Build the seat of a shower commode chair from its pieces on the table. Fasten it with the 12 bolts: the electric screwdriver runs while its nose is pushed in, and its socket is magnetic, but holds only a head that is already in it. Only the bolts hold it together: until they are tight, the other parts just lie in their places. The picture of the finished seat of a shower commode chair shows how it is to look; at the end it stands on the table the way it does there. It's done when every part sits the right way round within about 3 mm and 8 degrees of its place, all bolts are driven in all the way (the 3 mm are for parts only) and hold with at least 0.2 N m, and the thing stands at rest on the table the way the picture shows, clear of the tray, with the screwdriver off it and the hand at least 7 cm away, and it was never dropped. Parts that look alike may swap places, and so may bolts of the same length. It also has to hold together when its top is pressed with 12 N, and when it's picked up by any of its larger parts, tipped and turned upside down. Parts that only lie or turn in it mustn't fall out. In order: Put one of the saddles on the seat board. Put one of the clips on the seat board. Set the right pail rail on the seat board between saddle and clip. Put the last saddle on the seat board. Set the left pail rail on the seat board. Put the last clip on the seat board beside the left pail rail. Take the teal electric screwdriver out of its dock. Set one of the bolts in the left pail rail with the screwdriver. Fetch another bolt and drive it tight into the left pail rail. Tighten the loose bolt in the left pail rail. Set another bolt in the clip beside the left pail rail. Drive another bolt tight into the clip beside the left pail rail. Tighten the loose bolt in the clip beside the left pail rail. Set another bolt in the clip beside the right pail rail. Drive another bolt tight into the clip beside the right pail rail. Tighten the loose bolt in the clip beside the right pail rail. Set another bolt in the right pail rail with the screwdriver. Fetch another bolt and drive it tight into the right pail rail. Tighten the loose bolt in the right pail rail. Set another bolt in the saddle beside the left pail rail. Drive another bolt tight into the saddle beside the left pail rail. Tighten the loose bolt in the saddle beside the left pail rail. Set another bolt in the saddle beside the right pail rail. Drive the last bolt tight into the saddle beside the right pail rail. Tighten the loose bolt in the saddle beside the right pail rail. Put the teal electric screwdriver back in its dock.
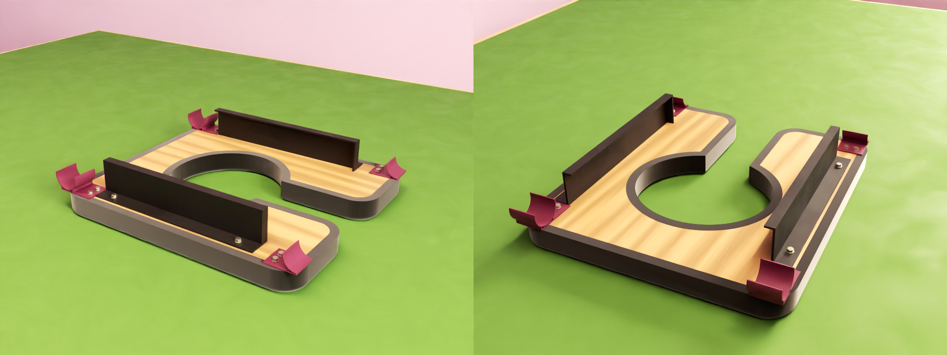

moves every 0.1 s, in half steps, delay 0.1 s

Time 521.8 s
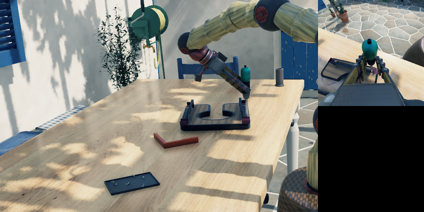C515 R571606686573568509512501401030e580529599

R501500496
R500500497
hold
R501498499
R501498499
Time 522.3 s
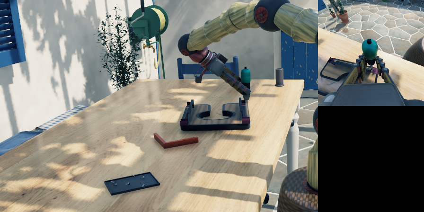C515 R571607686573568510512501401030e580530599

R501498499
R500498497
R500498494
R501498493
R501496499
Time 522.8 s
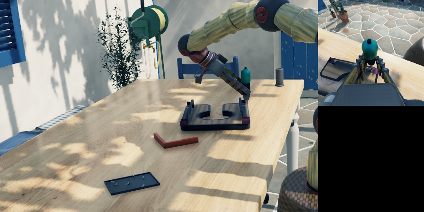C515 R571607686573567510512502401030e580530599

hold
hold
hold
hold
hold
